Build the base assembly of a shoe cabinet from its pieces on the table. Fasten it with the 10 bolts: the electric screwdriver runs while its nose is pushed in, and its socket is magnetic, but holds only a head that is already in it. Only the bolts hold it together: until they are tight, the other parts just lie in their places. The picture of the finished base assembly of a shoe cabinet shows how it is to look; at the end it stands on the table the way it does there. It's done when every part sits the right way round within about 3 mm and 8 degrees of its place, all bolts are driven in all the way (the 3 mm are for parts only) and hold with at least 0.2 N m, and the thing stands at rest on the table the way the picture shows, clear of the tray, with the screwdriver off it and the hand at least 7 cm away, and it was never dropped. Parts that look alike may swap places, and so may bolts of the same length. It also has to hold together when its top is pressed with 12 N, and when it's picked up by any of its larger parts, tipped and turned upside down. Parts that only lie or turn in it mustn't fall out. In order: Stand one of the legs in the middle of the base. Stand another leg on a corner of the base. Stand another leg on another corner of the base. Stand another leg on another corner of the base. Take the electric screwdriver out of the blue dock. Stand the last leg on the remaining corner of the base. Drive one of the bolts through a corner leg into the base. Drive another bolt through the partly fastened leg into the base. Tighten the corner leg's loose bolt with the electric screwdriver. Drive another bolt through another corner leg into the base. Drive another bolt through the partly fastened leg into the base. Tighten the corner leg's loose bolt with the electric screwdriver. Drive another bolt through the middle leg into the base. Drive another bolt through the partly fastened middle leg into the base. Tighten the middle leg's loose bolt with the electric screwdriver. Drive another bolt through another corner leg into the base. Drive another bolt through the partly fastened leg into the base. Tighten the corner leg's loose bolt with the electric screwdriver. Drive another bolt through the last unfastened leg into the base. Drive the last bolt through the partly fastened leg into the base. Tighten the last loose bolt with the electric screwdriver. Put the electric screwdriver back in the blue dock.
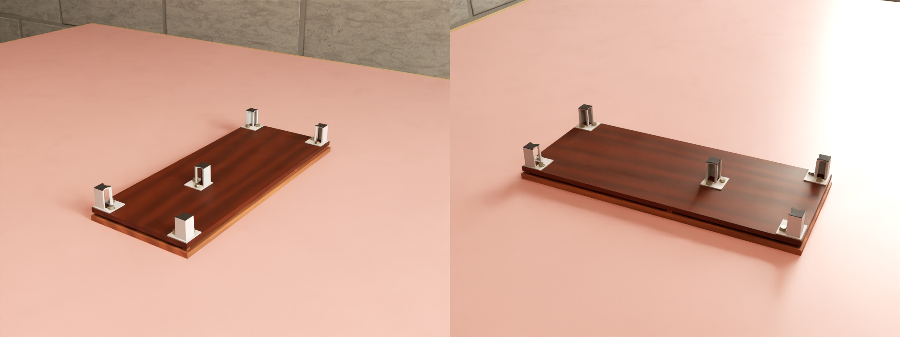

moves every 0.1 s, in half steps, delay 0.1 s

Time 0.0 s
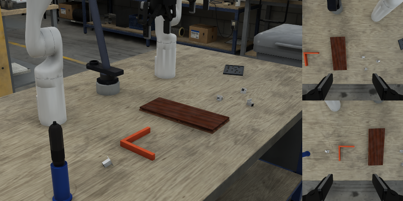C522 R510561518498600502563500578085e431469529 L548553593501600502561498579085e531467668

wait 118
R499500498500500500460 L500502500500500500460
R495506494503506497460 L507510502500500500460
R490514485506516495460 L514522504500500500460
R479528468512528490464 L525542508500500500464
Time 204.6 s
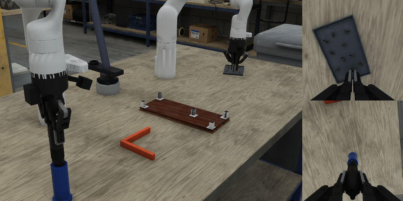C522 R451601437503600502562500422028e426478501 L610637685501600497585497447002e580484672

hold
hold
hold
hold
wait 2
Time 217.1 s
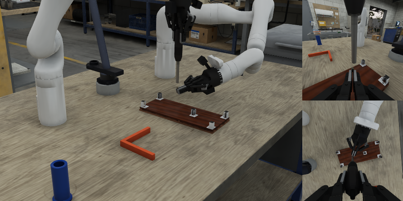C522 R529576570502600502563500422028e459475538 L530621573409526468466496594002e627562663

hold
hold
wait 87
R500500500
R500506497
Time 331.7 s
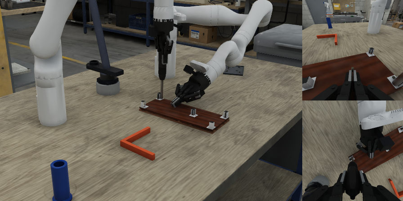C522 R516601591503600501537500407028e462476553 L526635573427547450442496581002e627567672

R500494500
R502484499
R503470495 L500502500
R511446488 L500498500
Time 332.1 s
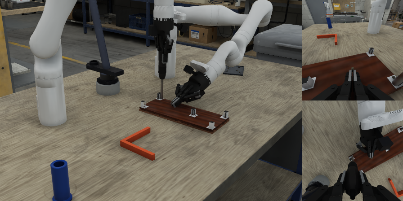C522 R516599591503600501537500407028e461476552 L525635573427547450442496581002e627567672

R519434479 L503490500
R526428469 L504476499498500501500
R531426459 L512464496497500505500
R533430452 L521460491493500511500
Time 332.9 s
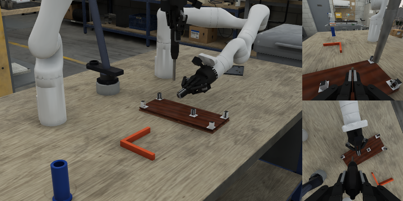C522 R529575574503600501537500407028e458475545 L533623571422534447443496582002e627580684

R528506459 L512488496495500507500
R515506477
R507504492 L500500497498500501500
hold
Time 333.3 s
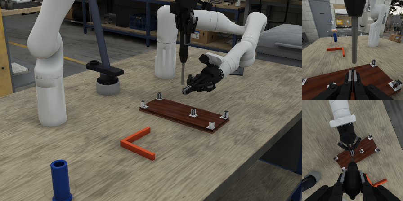C522 R534576566503600501537500407028e461476543 L535621570421529446443496582002e627583686

hold
hold
hold
Le498512504
hold
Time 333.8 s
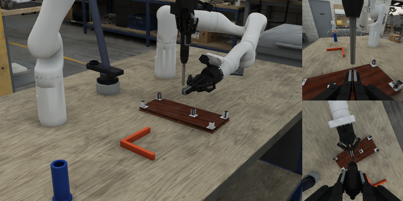C522 R534576566503600501537500407028e461476543 L535621570421529446443497582002e626585686

hold
hold
hold
hold
hold
hold
R500500500
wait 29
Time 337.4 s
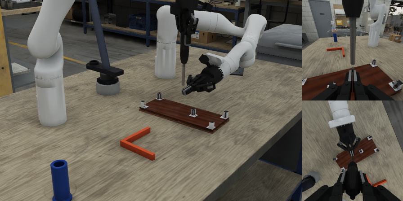C522 R534576566503600501537500407028e461476543 L535621570421529446443497582002e626585686

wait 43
R500502500
R502510499
R502514499
R500514500
R500508500
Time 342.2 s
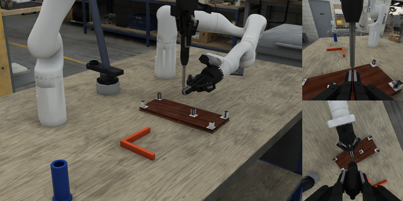C522 R534578566503600501537500407028e462476543 L535621570421529446443497582002e626585686

R500504500
R500502500
R499502498
hold
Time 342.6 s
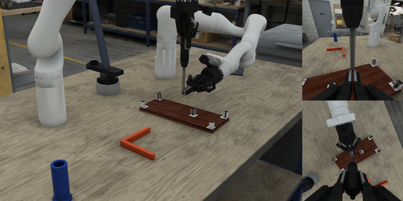C522 R534580566503600501537500407028e462476543 L535621570421529446443496582002e626585686

R500500497
R503500500
R503502503 L501498502
hold
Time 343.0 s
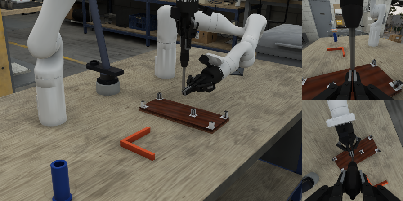C522 R534580566502600501537500407028e462477543 L535621570421529446443496582002e626585686

R497502503
R494500499
R495500497
R499502496
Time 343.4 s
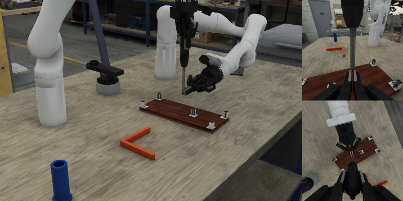C522 R534579566504600501537499407028e461476543 L535621570421529446443497582002e626585686

R503502495
R504502499
R501502502
R498502501499500498500
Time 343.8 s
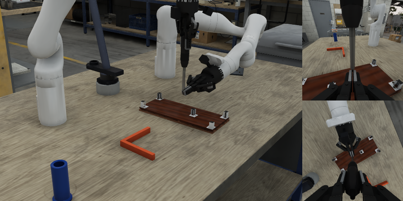C522 R534580566503600501537500407028e462476543 L535621570421529446443497582002e626585686

R498502501
hold
hold
hold
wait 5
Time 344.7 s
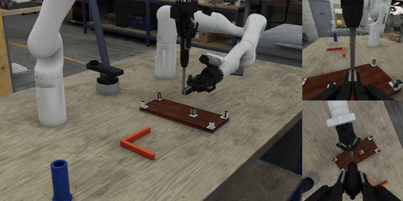C522 R534580566503600501537500407028e462476543 L535621570421529446443497582002e626585686

hold
R500500500
R500498500500504500500
R500498500500516500500
R501500502500528500500 L500498500
R501500502500534500500
R501500502500536500500
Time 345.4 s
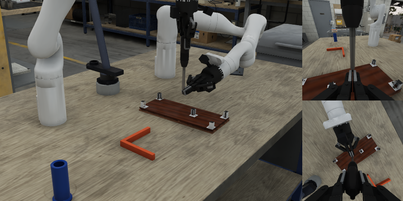C522 R534579566503600501524500403028e462476544 L535621570421529446443497582002e626585686

R500500500499536498500
R500500500499536498500
R500502500500528500500
R502504499500514500500
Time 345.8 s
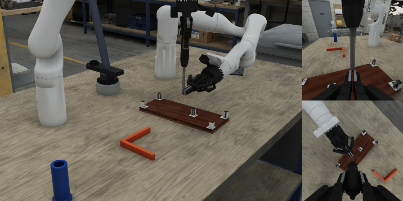C522 R534579566503600499497499400028e461476546 L535621570421529446443497582002e626585686

hold
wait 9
R500502500
R500500500
R500498500500508500500
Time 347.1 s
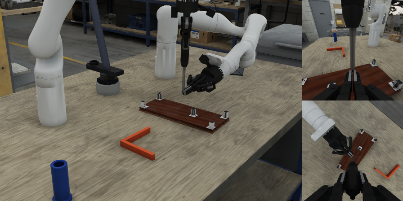C522 R534579566503600499494499400028e461476546 L535621570421529446443497582002e626585686

R500498500500522500500
R502500499500532500500
R500500500500534500500
R500500500499536498500
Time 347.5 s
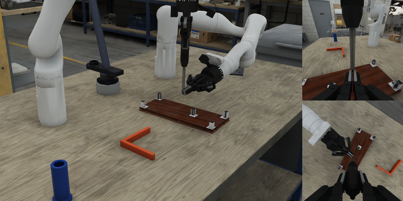C522 R534579566502600499477500403028e461476547 L535621570421529446443497582002e626585686

R500500500499536498500
R500500500500536500500
R500500500500536500500
R500500500500534500500
